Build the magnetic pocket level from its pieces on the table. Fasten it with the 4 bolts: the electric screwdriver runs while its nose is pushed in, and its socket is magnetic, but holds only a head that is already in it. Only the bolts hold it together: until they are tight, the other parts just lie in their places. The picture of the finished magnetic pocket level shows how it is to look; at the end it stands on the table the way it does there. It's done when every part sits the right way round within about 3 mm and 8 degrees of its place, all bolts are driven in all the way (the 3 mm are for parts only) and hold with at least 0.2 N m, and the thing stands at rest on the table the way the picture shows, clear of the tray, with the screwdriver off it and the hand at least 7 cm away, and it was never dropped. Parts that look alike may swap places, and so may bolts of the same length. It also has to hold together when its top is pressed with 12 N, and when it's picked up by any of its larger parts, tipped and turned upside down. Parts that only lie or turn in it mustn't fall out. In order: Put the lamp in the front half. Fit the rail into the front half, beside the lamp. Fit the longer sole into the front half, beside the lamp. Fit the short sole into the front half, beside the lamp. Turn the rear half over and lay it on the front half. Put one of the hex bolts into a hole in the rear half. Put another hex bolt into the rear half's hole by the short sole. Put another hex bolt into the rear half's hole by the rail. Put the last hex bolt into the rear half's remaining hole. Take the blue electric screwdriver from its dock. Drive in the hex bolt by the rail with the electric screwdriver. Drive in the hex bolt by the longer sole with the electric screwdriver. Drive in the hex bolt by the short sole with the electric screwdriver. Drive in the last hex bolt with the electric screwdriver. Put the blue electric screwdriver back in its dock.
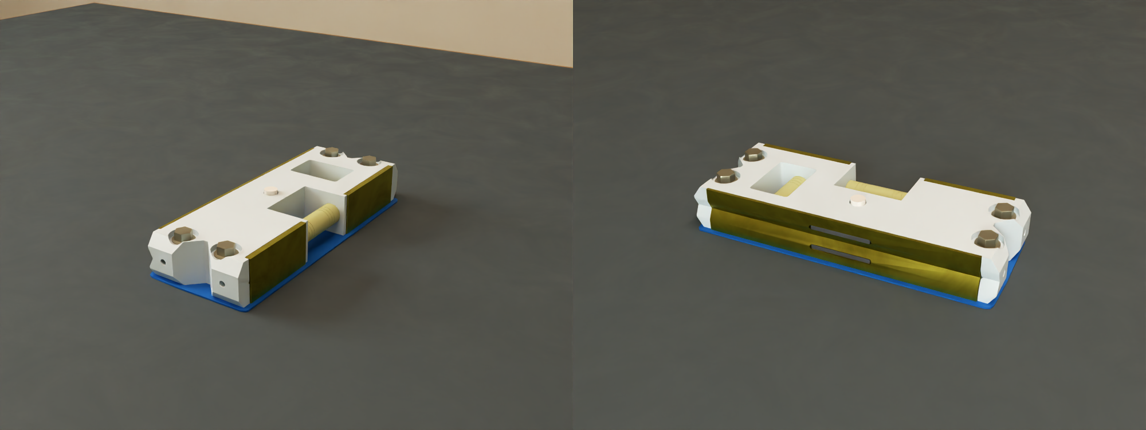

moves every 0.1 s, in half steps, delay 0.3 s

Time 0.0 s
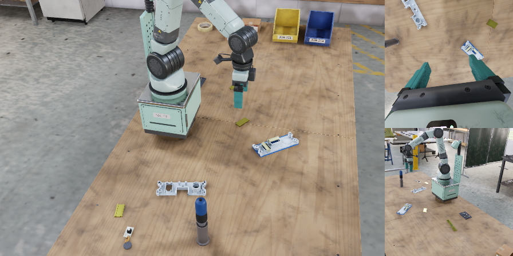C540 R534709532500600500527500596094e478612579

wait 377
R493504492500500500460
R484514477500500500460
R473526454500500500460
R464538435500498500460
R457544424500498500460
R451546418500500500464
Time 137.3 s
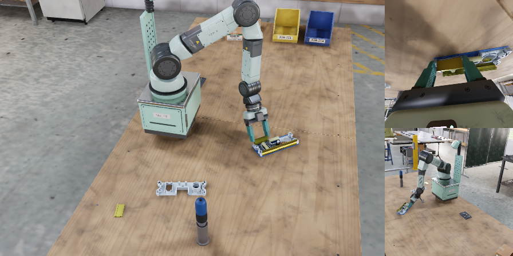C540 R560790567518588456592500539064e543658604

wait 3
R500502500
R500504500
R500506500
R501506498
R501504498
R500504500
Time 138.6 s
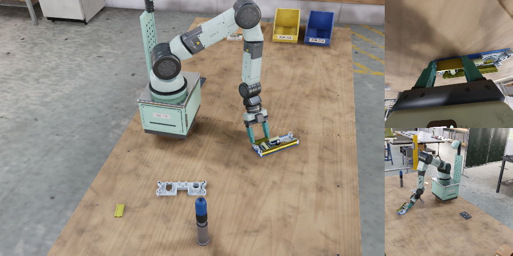C540 R560792567518588456592500539064e544660603

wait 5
R501500498
hold
R500500496
R500500496
hold
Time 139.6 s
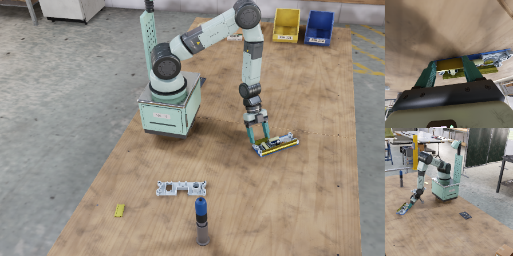C540 R560792567518588456592500539064e544660603

R500502496
R501504498
hold
R501504498500500500500
R500502500503500502500
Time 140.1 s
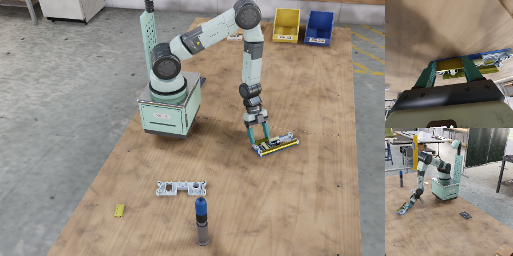C540 R560792567518588457592500539064e544660603

R500500500506500501500
hold
hold
hold
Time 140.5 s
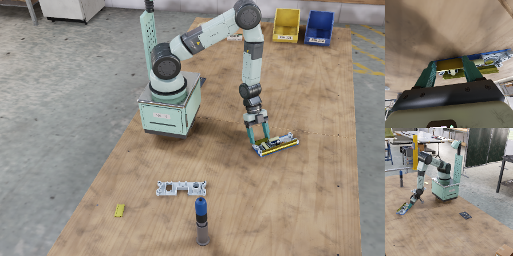C540 R560792567518589457592500539064e544660603

hold
R500502500500500500509
hold
hold
R500500500500500500509
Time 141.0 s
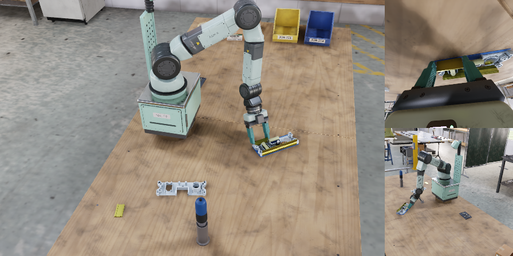C540 R560792567518589459592500539064e544659601

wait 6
R500500500500500500514
R500500500500500500512
hold
hold
hold
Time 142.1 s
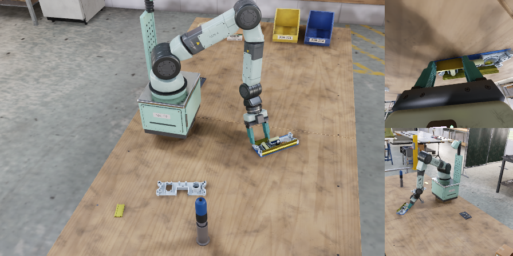C540 R560792567518589458592500539064e544659601

hold
hold
hold
hold
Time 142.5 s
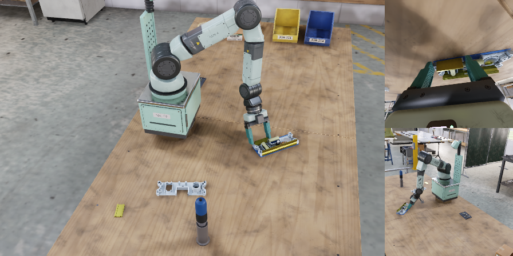C540 R560792567518589458592500539076e544659601

R500496500
R500490500
R500478500
R500468500
R500468500
R499478502
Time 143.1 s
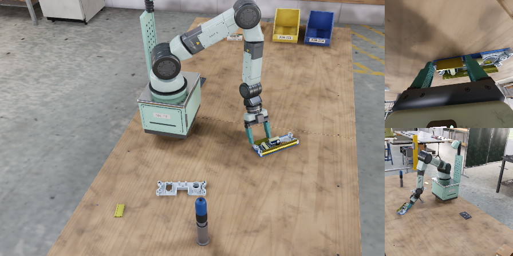C540 R560791567518589458592500539076e543658602

R498488499
hold
hold
hold
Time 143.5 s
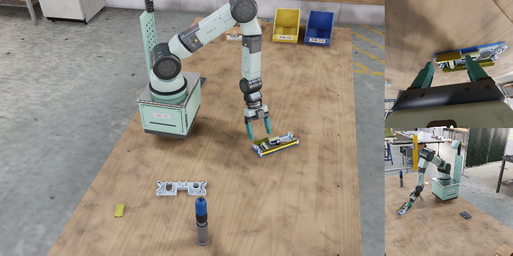C540 R560785567518589458592500539076e540653604

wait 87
R500496500
R502484501
R498474492502498501495
R486474469506494506500
R472482444513490510500
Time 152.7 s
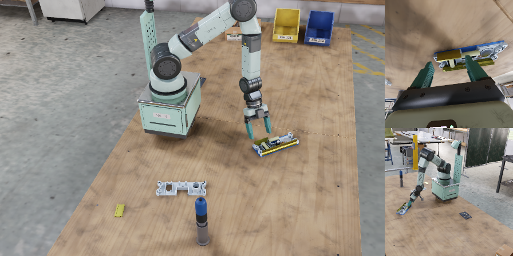C540 R560785567518589458592500539076e539652604

R461494428519486516500
R455500423523482516500
R450502415525478517500
R448504411526478515500
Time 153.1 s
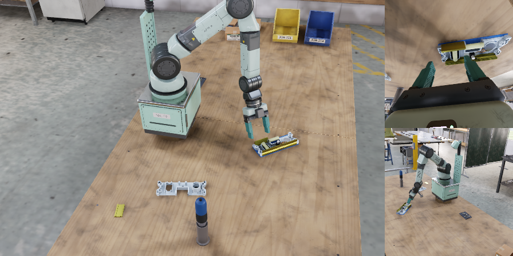C540 R557780560516592464590502543071e536646596

R444502409525480512500
R440502416523480509500
R437506422519478507500
R432510423519478504500
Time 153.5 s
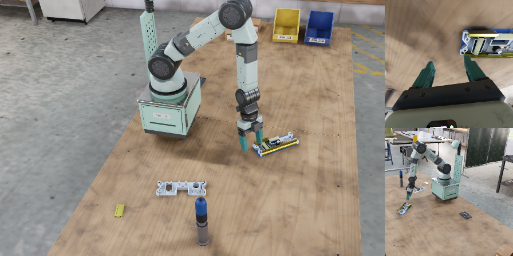C540 R545780540508599485581503558071e526643560

R428510425518480501500
R423508425516480500500
R420504430514480496500
R419500436510482494500
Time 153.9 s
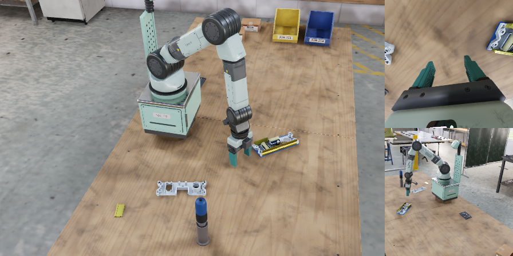C540 R533781525505600499572497569071e515644543

R418502438508482491500e407512446
R415504439507482488500
R412502444505482487500
R413500451504482486500
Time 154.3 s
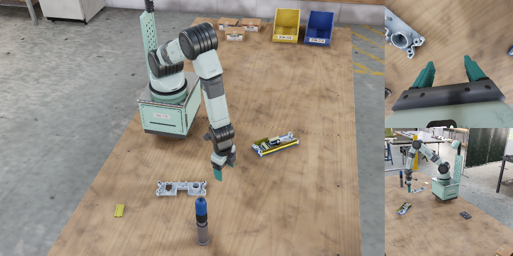C540 R514782508507599511559487580071e490648523

R405504456500482484500
R404506462496484479500
R402504473493484477500
R396502476491486476500
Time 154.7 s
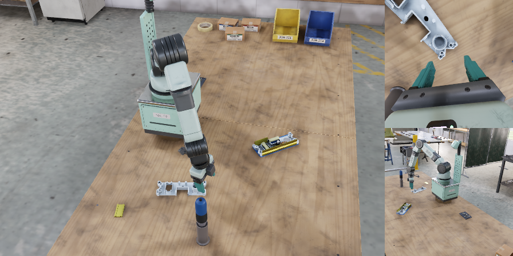C540 R497782498514598516547479586071e472650517

R395500481491486476500
R399500483489486475500
R401500479487488474500
R403502476487488474500
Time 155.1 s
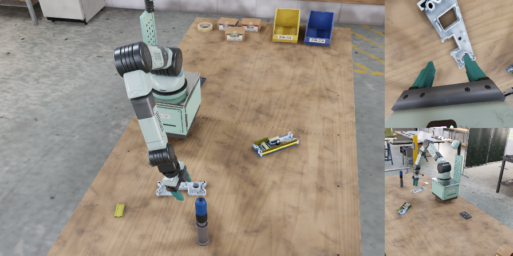C540 R475783491528595514533477591071e442655516

R400502476486490473500
R397502479483492474500
R400500481483492474500
R402498482483492474500
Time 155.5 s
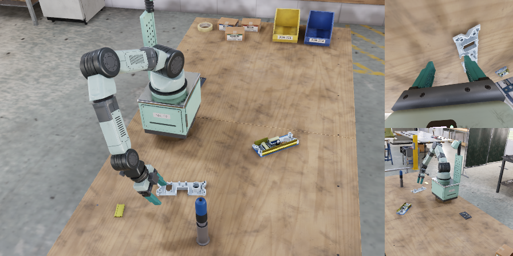C540 R454783487545589510519480596071e414663524

R404500481480492475500
R407506481482494476500
R428514484486496480500
R449522489491496488500
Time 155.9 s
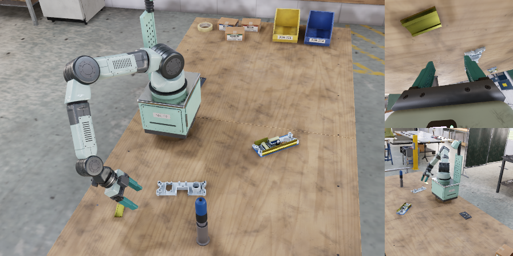C540 R429783482563578501509491599071e390681539

R479526497496498495500
R496524500
R500514500
hold
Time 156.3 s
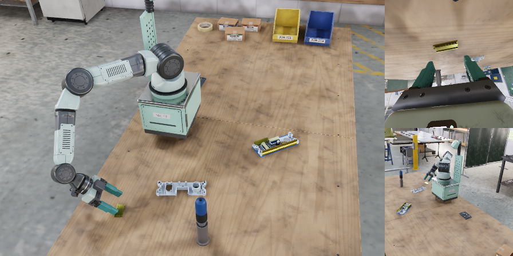C540 R415786479572569497504500600071e386694542

hold
R502500501
hold
hold
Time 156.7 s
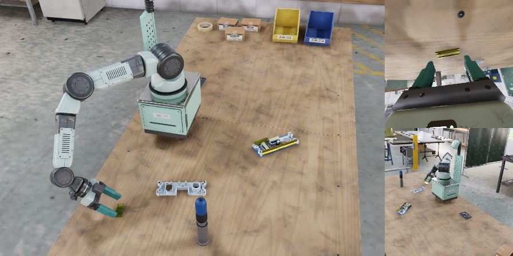C540 R415789479572569497505500600071e386695542

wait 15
R500502500
R500506500
R500510500
R502510501
R502510501
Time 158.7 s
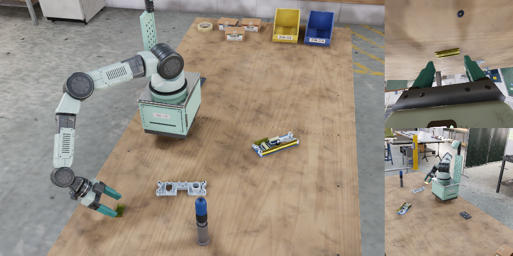C540 R415789479572569497505500600071e386695542

R502510501
R502510501
R500508500
R500506500
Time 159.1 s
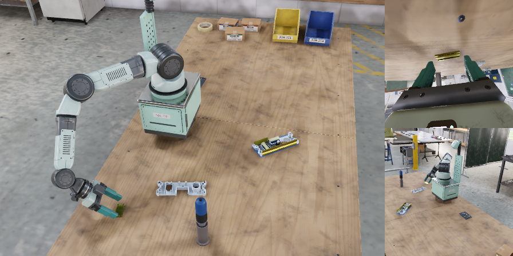C540 R416791479572569497505500600071e386697541

R500506500
R500506500
R498504499
R498504499
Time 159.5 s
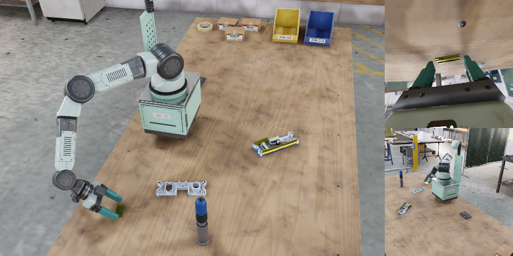C540 R416793479572569497505500600071e386698541

R499504502
R500500500
hold
R500500500
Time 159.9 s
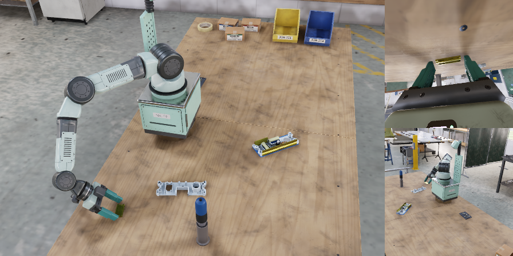C540 R415794479572569497505500600071e387699541

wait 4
R500500500500500500460
R500500500500500500460
R500500500500500500460
R500500500500500500460
R500500500500500500490
R500500500500500500490
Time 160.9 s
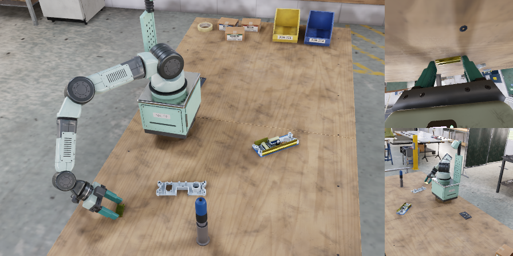C540 R415794479572569497505500600057e387699541

R500500500500500500490
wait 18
R500498500
R502488501
R503482499502498504500
R500484500504498516500
R499490502507496527500
R502494504509496533500
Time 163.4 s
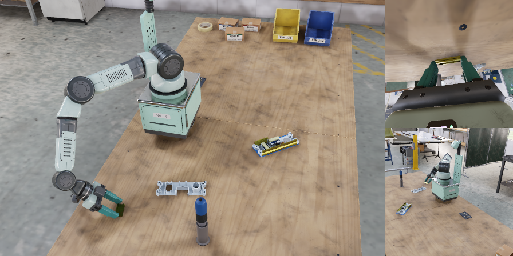C540 R416793479572569497505500600056e386698541

R502496504511496537500
R502496504511496537500
R502494504509496536500
R502494504508496537500
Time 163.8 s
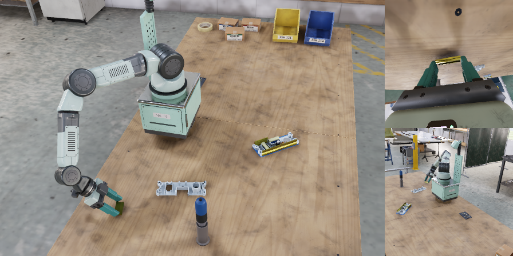C540 R416791480559581502503496600056e391687537

R501496505508496537500
R503496506508498537500
R503496506508498537500
R504498505507496539500
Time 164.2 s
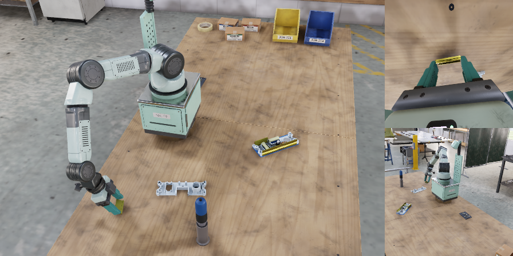C540 R417790481532594510502488599056e406671527

R504498505506496538500
R503498506504496537500
R502500508503496539500
R501500505503498539500
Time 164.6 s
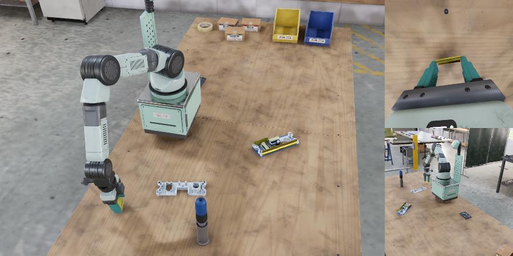C540 R417789482504599516504484599056e424664518

R502500504501498538500
R502500504498496538500
R502500501498496538500
R501502498498496538500
